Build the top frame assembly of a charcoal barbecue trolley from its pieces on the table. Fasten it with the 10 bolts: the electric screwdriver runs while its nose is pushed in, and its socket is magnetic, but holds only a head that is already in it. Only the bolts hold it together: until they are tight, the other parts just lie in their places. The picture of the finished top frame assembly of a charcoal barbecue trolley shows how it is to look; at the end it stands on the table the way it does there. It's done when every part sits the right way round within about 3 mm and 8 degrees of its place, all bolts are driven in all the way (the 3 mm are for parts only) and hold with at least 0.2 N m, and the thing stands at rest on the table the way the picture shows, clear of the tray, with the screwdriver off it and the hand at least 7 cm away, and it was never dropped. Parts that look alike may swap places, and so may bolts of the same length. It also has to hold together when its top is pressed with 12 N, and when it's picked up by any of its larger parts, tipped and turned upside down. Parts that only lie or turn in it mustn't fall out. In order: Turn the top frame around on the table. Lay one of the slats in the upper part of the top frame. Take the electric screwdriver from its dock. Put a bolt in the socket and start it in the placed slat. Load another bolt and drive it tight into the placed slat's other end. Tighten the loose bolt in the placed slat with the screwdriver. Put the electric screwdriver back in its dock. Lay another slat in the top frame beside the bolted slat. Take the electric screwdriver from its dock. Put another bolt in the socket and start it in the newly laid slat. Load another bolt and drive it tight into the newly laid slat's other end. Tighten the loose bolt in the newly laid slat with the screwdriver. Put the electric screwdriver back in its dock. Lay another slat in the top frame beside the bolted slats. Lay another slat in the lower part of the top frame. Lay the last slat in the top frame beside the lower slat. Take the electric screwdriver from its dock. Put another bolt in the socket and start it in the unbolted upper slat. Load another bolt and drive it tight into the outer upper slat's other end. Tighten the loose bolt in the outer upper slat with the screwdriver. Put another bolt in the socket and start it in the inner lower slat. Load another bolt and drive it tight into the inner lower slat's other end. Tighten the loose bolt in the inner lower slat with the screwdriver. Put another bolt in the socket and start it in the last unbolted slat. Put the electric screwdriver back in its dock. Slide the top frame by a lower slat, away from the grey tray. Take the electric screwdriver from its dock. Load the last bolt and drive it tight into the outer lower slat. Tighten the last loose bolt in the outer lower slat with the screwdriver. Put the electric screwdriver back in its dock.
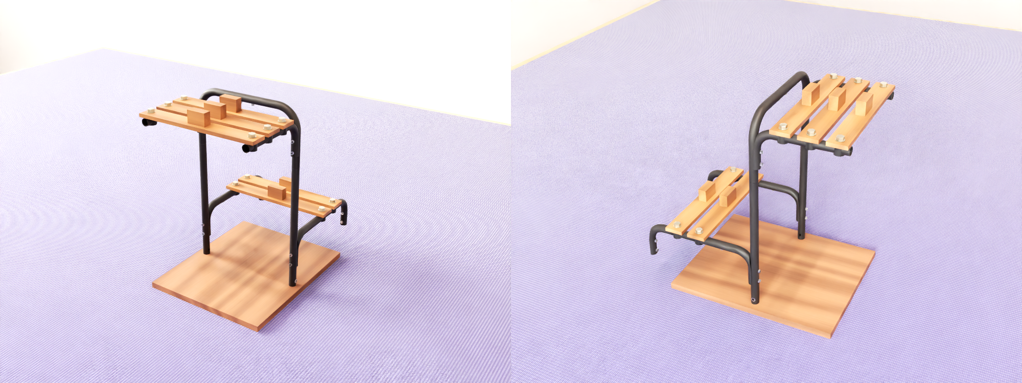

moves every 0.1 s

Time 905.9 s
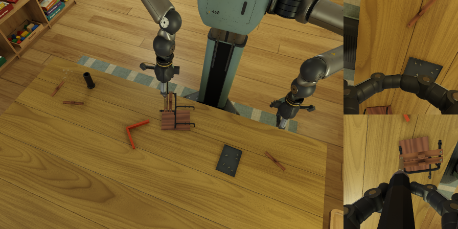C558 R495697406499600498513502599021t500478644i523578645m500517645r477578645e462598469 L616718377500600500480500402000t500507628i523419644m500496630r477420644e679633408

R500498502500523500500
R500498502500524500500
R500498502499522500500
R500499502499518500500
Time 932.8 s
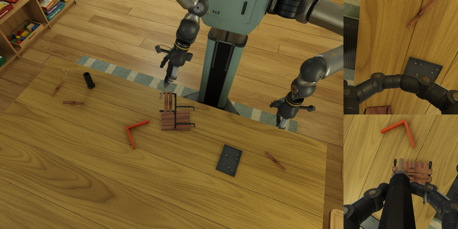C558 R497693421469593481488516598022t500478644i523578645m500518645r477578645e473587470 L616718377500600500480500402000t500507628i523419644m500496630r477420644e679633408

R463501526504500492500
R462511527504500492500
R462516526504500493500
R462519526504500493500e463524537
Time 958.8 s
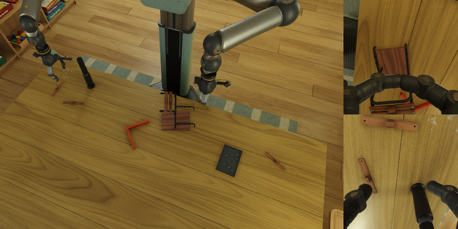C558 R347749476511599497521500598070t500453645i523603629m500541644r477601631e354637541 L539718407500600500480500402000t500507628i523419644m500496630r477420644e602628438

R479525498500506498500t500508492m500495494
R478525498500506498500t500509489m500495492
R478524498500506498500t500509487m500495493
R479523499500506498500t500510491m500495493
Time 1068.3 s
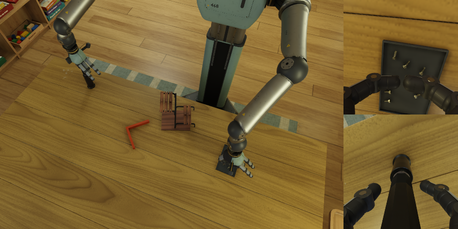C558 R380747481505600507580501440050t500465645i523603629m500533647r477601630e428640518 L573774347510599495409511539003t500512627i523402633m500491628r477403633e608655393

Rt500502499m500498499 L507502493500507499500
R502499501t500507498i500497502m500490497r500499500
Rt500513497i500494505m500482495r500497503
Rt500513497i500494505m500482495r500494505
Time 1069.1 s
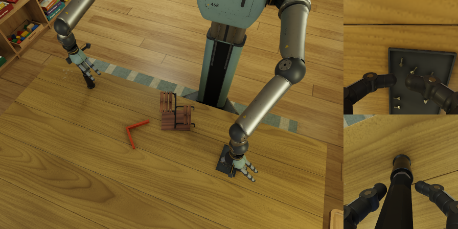C558 R380747481505600507580500440039t500471645i523603629m500528647r477602630e428639518 L575775345511599495411512545009t500514629i523397629m500487631r477398630e608657394

Rm500501500
R502499501m500498500
R502500501
R502501501
R501501500
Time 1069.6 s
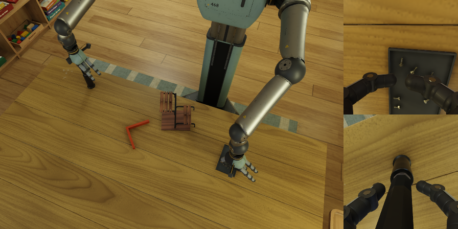C558 R380748481505600507580500440040t500470645i523603629m500528647r477603629e428640518 L575775345510599495411512545009t500514629i523397629m500487631r477398630e608657394

R501501500
R502501501
R502501501
hold
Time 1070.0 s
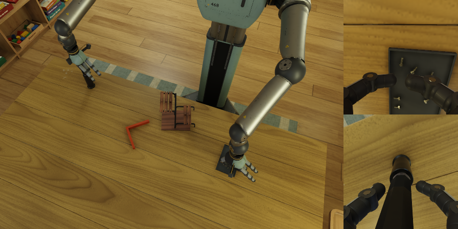C558 R380749481505600507580500440040t500470645i523603629m500528647r477603629e428640518 L575775345510599495411512545009t500514629i523397629m500487631r477398630e608657394

hold
hold
hold
Re501512499
hold
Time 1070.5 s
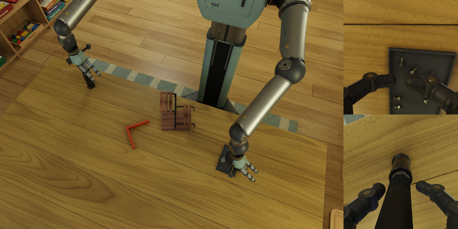C558 R380749481505600507580500440040t500470645i523603629m500528647r477603629e428642518 L575775345510599495411512545009t500514629i523397629m500487631r477398630e608657394

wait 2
Rt500501500m500498500
Rm500499500
Rt500505499i500499501m500493498r500499501
Rt500511497i500496503m500485495r500496504
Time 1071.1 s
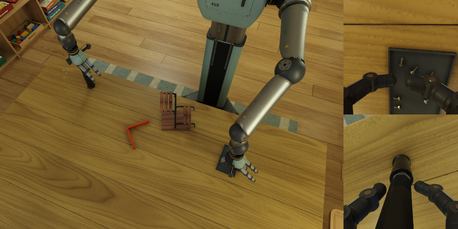C558 R380749481505600507580500440033t500473645i523602629m500523646r477602629e428642518 L575775345510599495411512545009t500514629i523397629m500487631r477398630e608657394

Rt500515496i500493506m500478493r500494505
R502502501t500511497i500494505m500485496r500494505
Rt500498501i500504497m500503502r500503497
R501502502t500503500i500503497m500496500r500503498
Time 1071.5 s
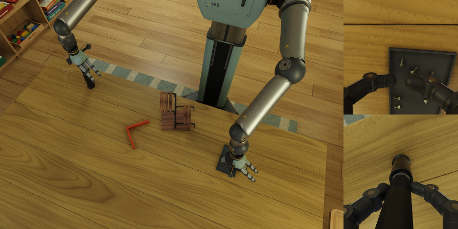C558 R380749481505600507580500440026t500477644i523599632m500520646r477599632e428643518 L575775345510599495411512545009t500514629i523397629m500487631r477398630e608657394

Rt500508498i500499501m500488496r500497502
Rt500516495i500494505m500477490r500494505
Rt500519492i500494505m500471486r500494505
R502503502i500494505r500493505
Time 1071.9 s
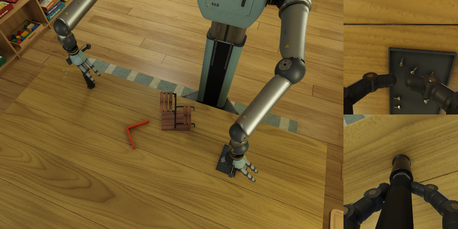C558 R380749481505600507580500440022t500479644i523595636m500518645r477595636e428643518 L575775345510599495411512545009t500514629i523397629m500487631r477398630e608657394

Rt500520492i500495504m500470486
Rr500494504
Ri500497502r500494504
Rr500494504
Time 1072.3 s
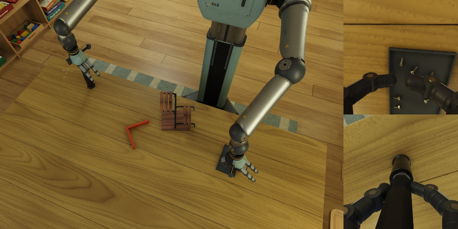C558 R380749481504600507580500440022t500479644i523590639m500518645r477587641e428643518 L575775345510599495411512545009t500514629i523397629m500487631r477398630e607657394

Rr500496502
Ri500498501
hold
Ri500497501r500497501e501518500
Ri500497502
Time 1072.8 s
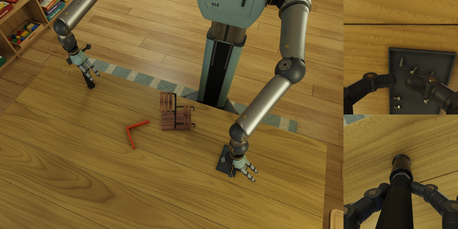C558 R380749481504600507580501440022t500479644i523587641m500518645r477583643e429645519 L575775345510599495411512545009t500514629i523397629m500487631r477398630e608657394

R501502502i500496502r500496502
Ri500495502r500496502
Ri500498501r500497501
Ri500497501
Ri500496502
Ri500497501
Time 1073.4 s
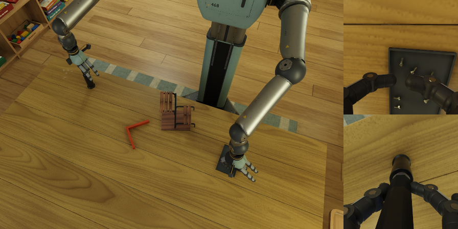C558 R380749481505600507580500440022t500479644i523580644m500518645r477577645e429646519 L575775345510599495411512545009t500514629i523397629m500487631r477398630e608657393

Ri500497501
hold
hold
hold
hold
Rm500470485
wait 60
Rt500519493
hold
hold
hold
hold
hold
hold
hold
hold
hold
hold
hold
hold
hold
hold
hold
hold
hold
hold
L501502500
L500507497
Rm500469484 L500511496
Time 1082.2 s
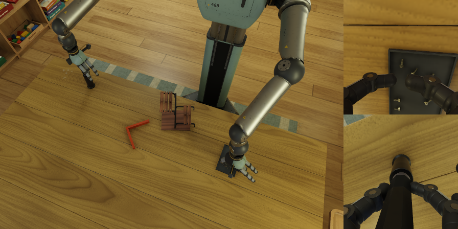C558 R380749481505600507580500440022t500479644i523577645m500518645r477577645e429646519 L575777345510599495411512545009t500514629i523397629m500487631r477398629e606658394

L500513497
L500513499
L500510500
L500506501
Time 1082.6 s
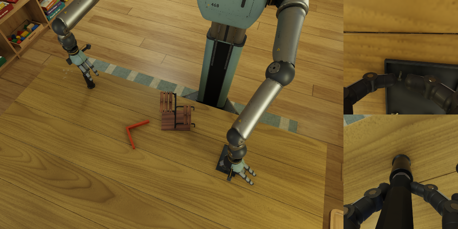C558 R380749481505600507580500440022t500479644i523577645m500518645r477577645e429646519 L574782344510599495411512545009t500514629i523397629m500487631r477398629e602664397

L501503500
hold
L501500501
hold
Lt500501500
hold
hold
hold
Lt500501501
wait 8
Lt500502502
hold
hold
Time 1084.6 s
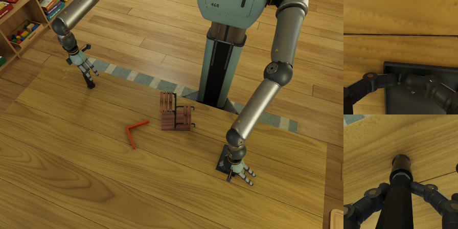C558 R380749481505600507580500440022t500479644i523577645m500518645r477577645e429646519 L574783343510599495411512545010t500515629i523397629m500487631r477398629e601665398

L501500501
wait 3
L502501501t500501501
L502502501
L502503501
hold
L503503501
